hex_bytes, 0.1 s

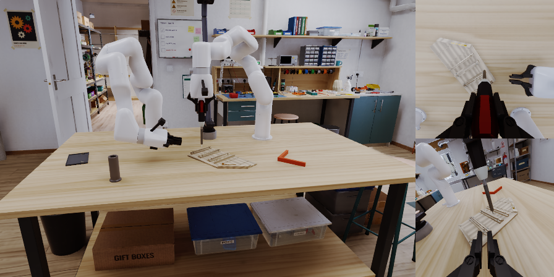R -149 382 1198, 97 19 16, 10 28 -95, 8. L -28 220 1191, 0 100 -1, -98 0 -18, 28. Camera 1245, 0 30 96, 100 0 0

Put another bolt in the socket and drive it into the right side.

8027D47737C9795997E6184876A87B800800800FFB
